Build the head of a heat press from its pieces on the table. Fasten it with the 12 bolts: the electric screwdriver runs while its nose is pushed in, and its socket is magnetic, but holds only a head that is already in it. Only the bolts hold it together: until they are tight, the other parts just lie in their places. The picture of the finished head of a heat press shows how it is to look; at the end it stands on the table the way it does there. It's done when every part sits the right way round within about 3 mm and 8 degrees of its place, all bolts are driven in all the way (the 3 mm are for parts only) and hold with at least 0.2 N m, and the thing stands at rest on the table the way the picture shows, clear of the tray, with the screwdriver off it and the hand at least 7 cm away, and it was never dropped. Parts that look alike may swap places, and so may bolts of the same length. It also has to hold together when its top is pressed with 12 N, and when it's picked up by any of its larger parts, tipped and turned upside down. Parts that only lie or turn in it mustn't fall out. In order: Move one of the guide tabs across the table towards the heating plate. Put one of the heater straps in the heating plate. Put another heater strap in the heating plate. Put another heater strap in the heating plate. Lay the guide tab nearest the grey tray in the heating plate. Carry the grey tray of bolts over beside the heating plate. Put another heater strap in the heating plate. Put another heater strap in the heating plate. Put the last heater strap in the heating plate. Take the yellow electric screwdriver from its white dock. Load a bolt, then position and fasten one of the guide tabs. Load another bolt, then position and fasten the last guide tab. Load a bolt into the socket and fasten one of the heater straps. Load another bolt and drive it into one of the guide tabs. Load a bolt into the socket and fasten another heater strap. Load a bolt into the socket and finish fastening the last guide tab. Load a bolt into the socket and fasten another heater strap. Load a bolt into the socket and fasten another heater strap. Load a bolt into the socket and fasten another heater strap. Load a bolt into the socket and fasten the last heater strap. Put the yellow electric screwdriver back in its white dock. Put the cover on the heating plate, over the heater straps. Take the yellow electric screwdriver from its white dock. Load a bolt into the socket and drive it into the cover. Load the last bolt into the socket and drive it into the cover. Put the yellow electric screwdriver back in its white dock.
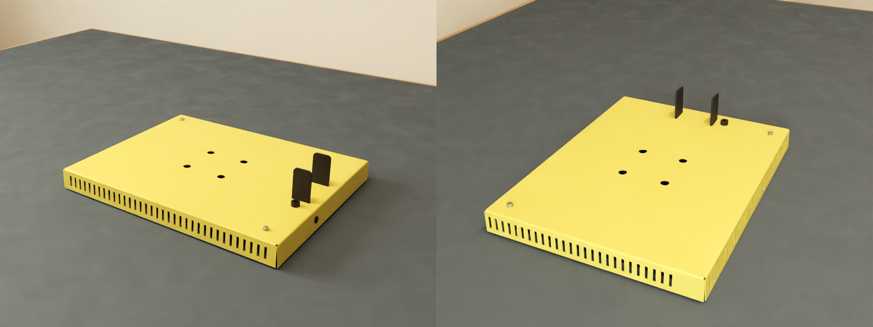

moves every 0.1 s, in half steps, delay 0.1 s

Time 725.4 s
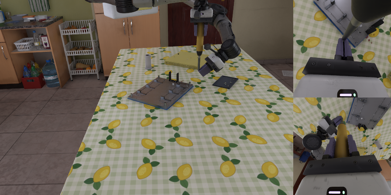C527 R562564532499600500401499514031e481520529 L565612532423563492490500599002e600555613

R500498500501474498500e497492498
R498496499501474498500
R501496498500474500500
R501500498500474500500
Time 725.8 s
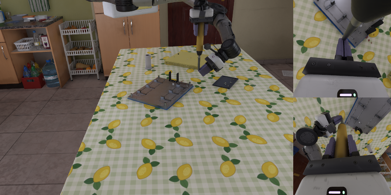C527 R562564531500600501400500494031e481519529 L565612532423563492490500599001e599555612

R500498500500474500500
R500498500501472498500
R501496498498480499500
R503498499498490499500
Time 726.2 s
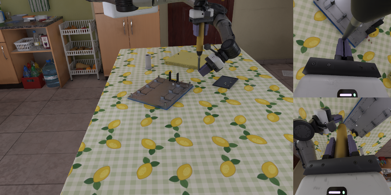C527 R562564531499600501403500475031e481519529 L565612532423563492490500599002e599555612

hold
hold
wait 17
R500498500
hold
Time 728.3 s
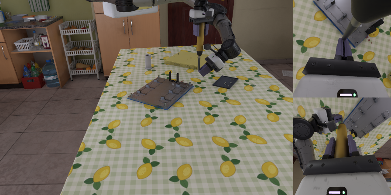C527 R563564531499600500404499473031e481519530 L565612532423563492490500599002e599555612

R500498500501510498500
R500498500501520498500
R500500500501526498500
R502500501500526500500
